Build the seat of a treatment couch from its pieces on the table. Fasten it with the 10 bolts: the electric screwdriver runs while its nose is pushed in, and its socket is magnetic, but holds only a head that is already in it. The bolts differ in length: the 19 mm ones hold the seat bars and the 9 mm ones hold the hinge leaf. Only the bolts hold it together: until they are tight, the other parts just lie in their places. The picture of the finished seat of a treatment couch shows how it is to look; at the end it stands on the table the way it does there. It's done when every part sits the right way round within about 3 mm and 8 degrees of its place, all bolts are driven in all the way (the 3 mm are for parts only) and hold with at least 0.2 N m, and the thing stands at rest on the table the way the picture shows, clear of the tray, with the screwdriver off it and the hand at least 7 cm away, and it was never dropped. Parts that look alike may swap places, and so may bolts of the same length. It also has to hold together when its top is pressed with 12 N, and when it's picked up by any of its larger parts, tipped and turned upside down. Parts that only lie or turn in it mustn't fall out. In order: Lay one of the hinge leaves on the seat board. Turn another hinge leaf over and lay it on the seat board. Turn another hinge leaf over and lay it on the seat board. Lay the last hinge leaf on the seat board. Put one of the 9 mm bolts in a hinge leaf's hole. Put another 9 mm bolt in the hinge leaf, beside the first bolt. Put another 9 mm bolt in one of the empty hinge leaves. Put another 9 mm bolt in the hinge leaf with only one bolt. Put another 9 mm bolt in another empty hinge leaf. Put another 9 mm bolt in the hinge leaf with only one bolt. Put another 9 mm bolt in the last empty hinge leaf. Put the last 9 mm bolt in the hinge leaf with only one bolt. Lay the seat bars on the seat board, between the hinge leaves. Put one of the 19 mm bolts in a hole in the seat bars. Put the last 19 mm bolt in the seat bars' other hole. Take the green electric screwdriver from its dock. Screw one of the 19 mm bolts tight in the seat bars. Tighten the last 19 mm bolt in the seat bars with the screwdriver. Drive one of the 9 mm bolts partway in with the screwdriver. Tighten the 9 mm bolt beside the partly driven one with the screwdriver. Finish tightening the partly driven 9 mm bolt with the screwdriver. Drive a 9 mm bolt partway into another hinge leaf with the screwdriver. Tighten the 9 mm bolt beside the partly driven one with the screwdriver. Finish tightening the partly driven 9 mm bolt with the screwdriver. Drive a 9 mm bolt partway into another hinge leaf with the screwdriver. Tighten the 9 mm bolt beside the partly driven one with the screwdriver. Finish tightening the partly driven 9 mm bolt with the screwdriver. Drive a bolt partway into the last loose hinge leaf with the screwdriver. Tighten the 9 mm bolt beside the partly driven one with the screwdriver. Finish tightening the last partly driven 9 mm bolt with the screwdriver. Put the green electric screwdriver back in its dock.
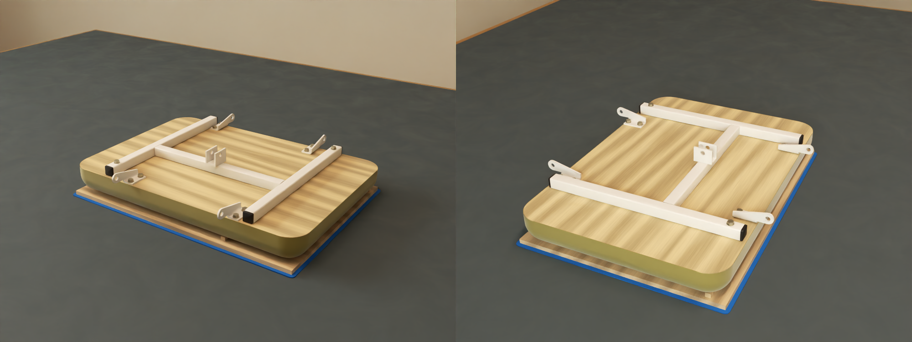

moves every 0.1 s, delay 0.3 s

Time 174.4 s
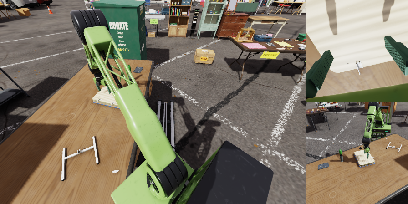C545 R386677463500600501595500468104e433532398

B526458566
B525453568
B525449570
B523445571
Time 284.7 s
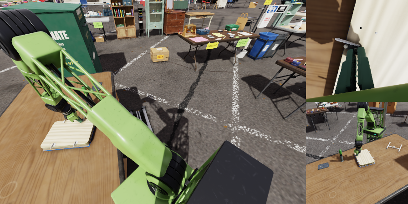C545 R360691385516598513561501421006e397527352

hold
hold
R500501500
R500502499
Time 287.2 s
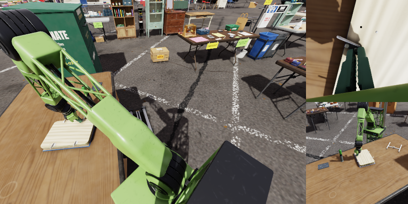C545 R359691385515598513561501421006e397527352

hold
hold
hold
R500501500
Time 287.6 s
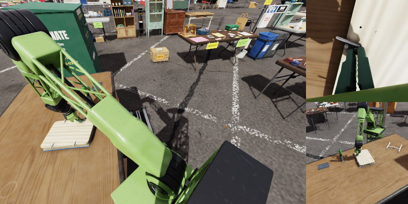C545 R359691385516598513561501421006e397527352

R500499500
R501499500
hold
hold
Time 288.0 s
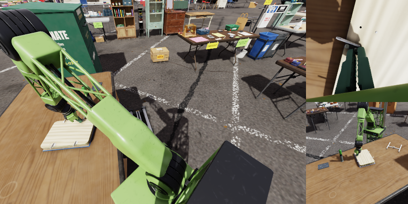C545 R359691385516598513561501421006e397527352

R500501500
R500502500
R500503500
hold
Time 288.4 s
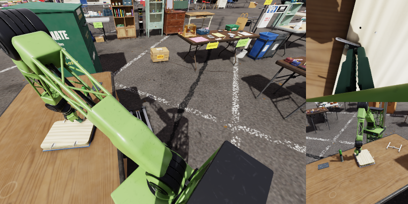C545 R360691385515598513561501421006e397527352

hold
hold
hold
hold
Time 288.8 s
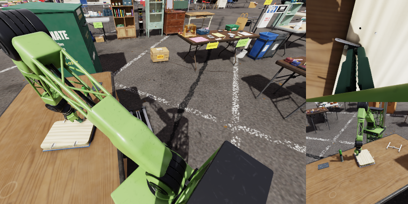C545 R360692385516598513561501421006e397527352

hold
R500502500500500500514
R500502500500500500504
hold
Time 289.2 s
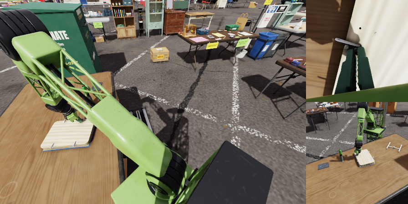C545 R360692385516598513561501421006e397527352

R500501500
R500500500
R500498500
R500495500
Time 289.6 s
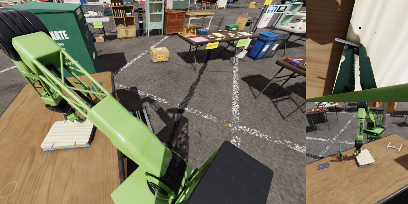C545 R360692385516598513561501421010e397528352

R500491500
R500489500500500500526
R500488501
R500489501
R500492500
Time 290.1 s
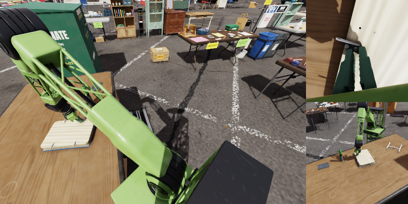C545 R360689385516598513561501421010e399525351

R500496500
R500498500
hold
hold
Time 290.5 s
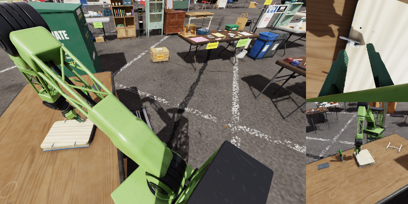C545 R360685385516598513561501421036e400523350

hold
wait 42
R500499501500500501500
R499496504500501502500
R498490510499502503500
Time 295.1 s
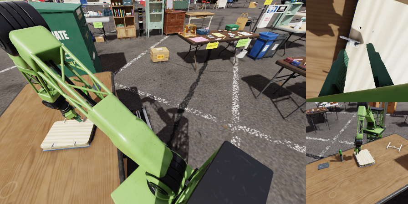C545 R360685385516598513561501421036e401523350

R496483516498502504500
R494475524498503507500
R493470529498504509500
R492467533497505509500
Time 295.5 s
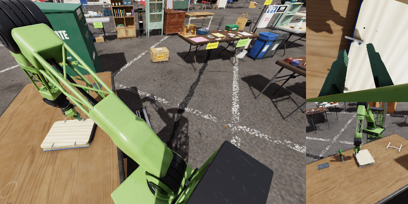C545 R359681389512599511559502419036e404520352

R492466534497505509500
R492465534497505510500
R493464534497505511500
R491465534497505511500
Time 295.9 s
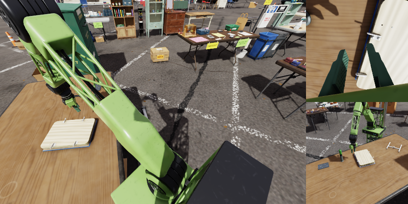C545 R356667403500600507553506415036e415514357

R490466535498505510500
R490468536498505510500
R490474539497506511500
R490481543496506513500
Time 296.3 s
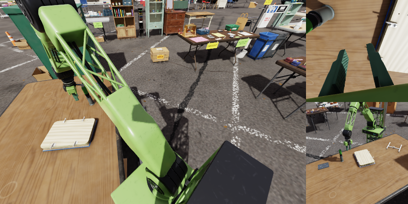C545 R352652417485599504545510411036e425509362

R489486545496506514500
R489492548496507514500
R488496549497507514500
R489500549497507514500
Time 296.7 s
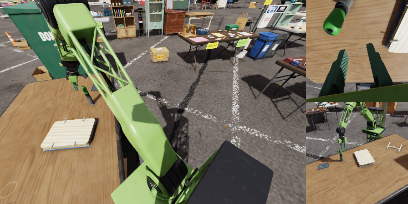C545 R348643433470596501536512408036e430510369

R489504547496507514500
R490512544496507514500
R490520542497506513500
R491527539498506512500
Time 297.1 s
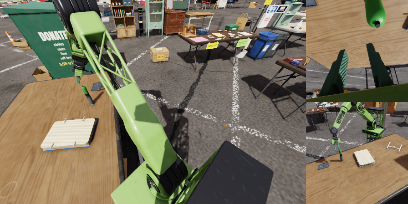C545 R342642456450587499523512403036e434519385

R491531538497506511500
R491533537497505511500
R492534536498505511500
R492534535498505511500
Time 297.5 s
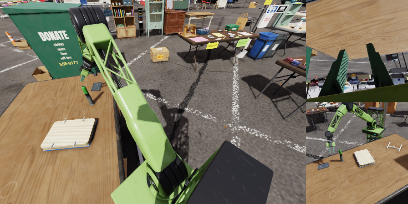C545 R338652473436577500512510401036e433533399

R492533535497506510500
R493534536497506510500
R493534536497505511500
R492535536497505511500
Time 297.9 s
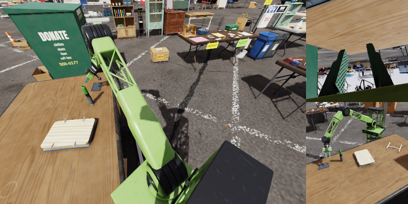C545 R335664486426568502505508400036e432547410

R493535535498505510500
R493531530498505509500
R494528524498504508500
R496522516499503505500
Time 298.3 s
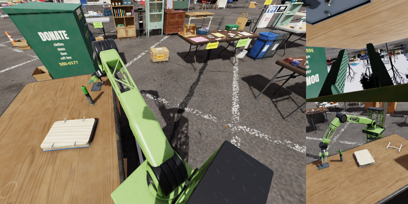C545 R332680504417555505496503400036e432573425

R499516509500502503500
R499508504
R500505501
hold
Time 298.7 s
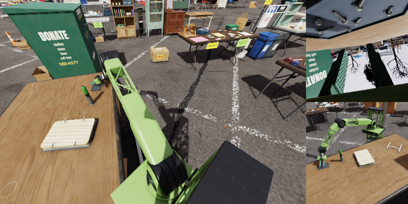C545 R330689512413548508491501400036e431586430

hold
hold
hold
hold
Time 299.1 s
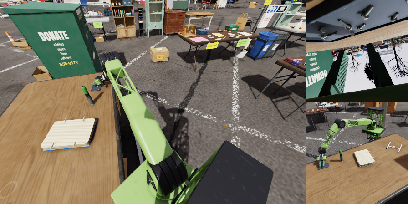C545 R330690512413548508491501400036e431587430

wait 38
R500501500
R500504500499500500477
R500507500
R500509500
R500508500
R500508500
R500507500
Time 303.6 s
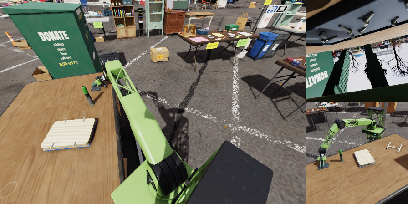C545 R330692512413548508491500400014e431589431

R500506500
R500506500
R500505500
hold
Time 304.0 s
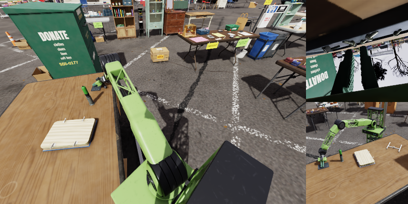C545 R330695512413548508491500400013e431592431

hold
hold
hold
hold
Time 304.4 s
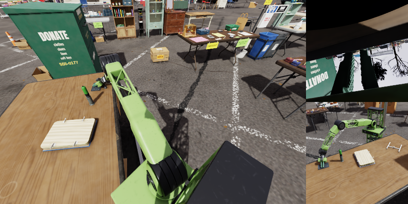C545 R330697512412548508491500400013e430592432

hold
hold
R500501500500500500487
hold
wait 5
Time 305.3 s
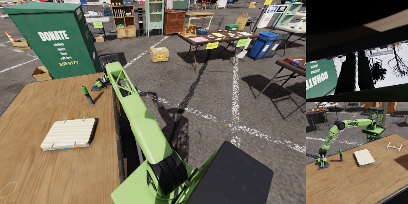C545 R330697512412548508491500400006e430592432

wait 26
R499499500
R499497500
R500492499
R500486496500500499500
R499481491500500497500
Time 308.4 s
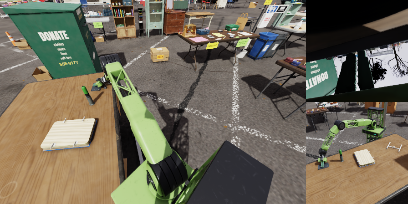C545 R330696512412548508491500400006e430592431

R498476484500499495500
R498471477500499492500
R498469469500499490500
R497469464500498489500
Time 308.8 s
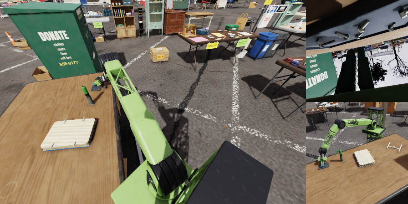C545 R330691510413549508491500400006e430587429

R497469462500498488500
R497469462500498487500
R497468461500498487500
R497469462500499488500
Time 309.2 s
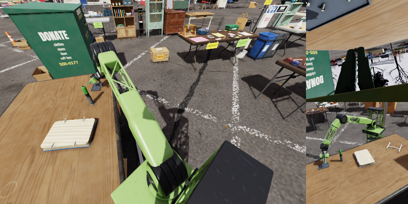C545 R329677496421561507493502400006e428562417

R497471461500499488500
R498475460500498487500
R498484458500498486500
R497492455499498485500
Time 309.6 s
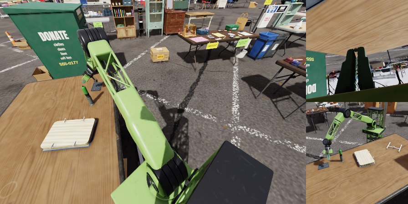C545 R328664480433574506495504400006e425544403

R496502452499498484500
R497508451500498484500
R497511450500498484500
R497512450500498484500
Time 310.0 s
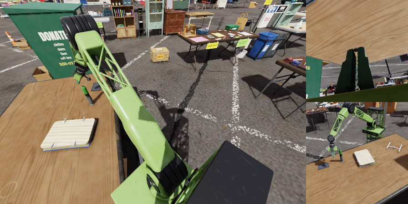C545 R327657461449586504498504400006e421533389

R498515451500498484500
R498517451500498484500
R498518452500498484500
R498519452500498484500
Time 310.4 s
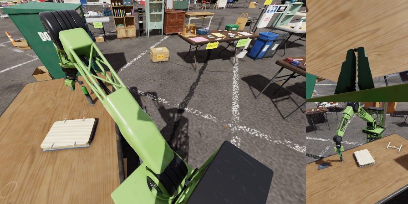C545 R326661443466594504502504400006e414530380

R498520452500498485500
R498521452500498485500
R498521452500498485500
R498520453500499485500
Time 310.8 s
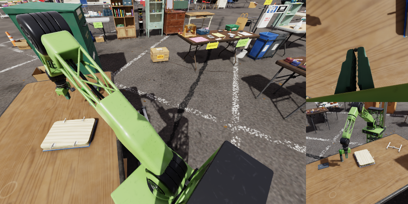C545 R325669420491600503506504400006e402532366

R498519455500499486500
R498516460500498487500
R499514468500498489500
R499510476500499492500
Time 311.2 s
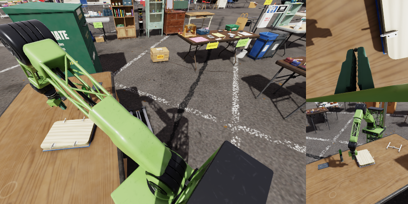C545 R324678399512599504509503400006e390538355

R500505486499500496500
R500503493499500498500
hold
hold
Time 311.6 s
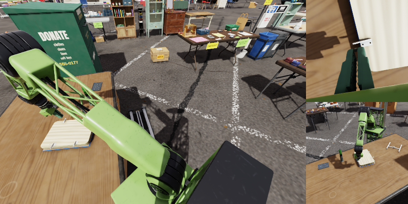C545 R324683387526597505511502401006e383542349

hold
hold
hold
hold
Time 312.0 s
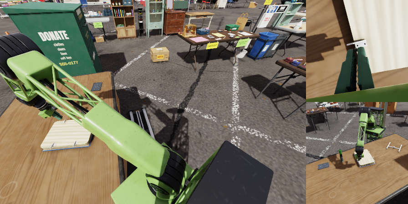C545 R324684386527596504511501401006e383543349

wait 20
R500501500
R500502500
R500506500
R500510500
R500512500
R500510499
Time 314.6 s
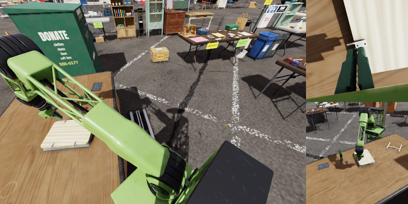C545 R324684386527596504511501401006e383543349

R499507499
R499505500
R500504500
R501503500
